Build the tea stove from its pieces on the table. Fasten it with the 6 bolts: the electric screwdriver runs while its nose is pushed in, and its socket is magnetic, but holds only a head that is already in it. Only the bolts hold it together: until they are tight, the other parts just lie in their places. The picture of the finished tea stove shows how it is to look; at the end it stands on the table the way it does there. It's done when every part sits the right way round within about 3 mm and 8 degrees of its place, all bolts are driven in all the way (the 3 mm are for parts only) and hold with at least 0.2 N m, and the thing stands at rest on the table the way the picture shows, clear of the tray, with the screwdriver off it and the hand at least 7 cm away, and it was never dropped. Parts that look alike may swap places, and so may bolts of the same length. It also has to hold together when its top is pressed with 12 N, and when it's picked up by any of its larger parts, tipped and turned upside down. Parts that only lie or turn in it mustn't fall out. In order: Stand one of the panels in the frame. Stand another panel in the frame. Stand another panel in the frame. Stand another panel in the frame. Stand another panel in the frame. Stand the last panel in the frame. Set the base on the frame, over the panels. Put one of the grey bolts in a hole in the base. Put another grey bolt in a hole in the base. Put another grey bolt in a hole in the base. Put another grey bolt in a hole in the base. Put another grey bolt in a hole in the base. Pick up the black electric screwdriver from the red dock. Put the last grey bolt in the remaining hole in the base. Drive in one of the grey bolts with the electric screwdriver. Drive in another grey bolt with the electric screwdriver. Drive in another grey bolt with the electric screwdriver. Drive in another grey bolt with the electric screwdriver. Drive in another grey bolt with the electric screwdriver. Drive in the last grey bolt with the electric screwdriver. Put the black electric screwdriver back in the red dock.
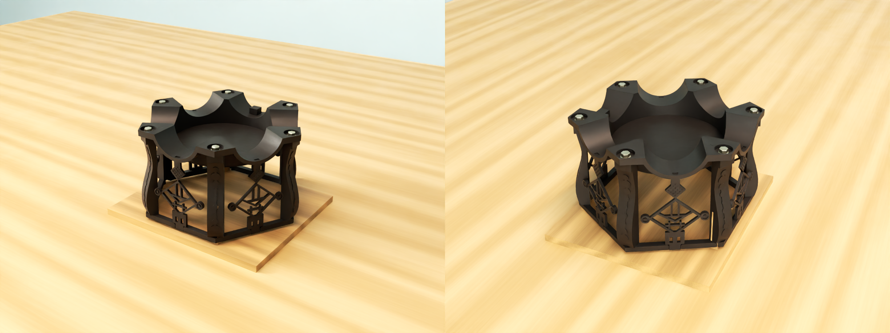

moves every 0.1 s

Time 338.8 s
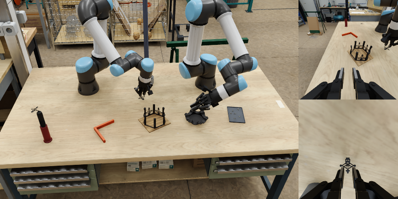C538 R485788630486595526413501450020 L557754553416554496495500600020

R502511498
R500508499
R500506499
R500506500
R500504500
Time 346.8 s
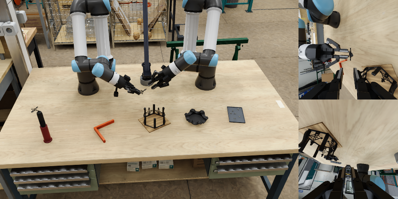C538 R479763603578562509479513597013 L500748599424564495564577508025

R498492491512512491500 L481509506497503500500
R499495495508508494500 L483511502
R499497497505504496500 L484513500
L485513499
L488511500
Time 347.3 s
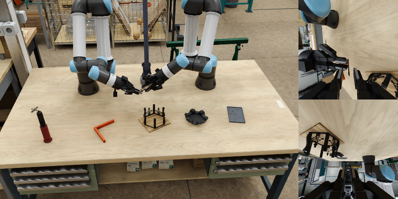C538 R478760600585552506493501600013 L490755600424565495565576504025

L492507500
L495504500
hold
hold
hold
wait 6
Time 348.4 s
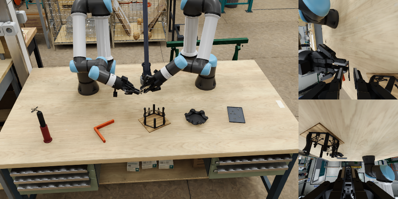C538 R478760600585552506493501600013 L488757600423564495564577504025

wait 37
L500500500500500500486
L501499500
L501499500500500500480
L501499500
hold
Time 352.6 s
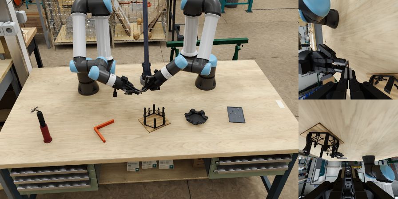C538 R478760600585552506493501600013 L488756600423564495564577504002

hold
R500500500
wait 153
R500500500500500500507
hold
hold
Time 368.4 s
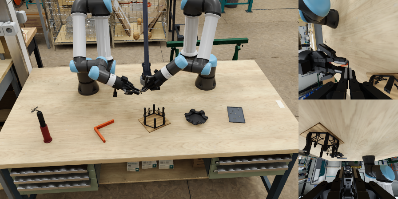C538 R478760600585552506493501600020 L488756600423564495564577504002

hold
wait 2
R498499500
R493496500
R485491499 L502500498501499499500
R475487497 L505499492503497496500
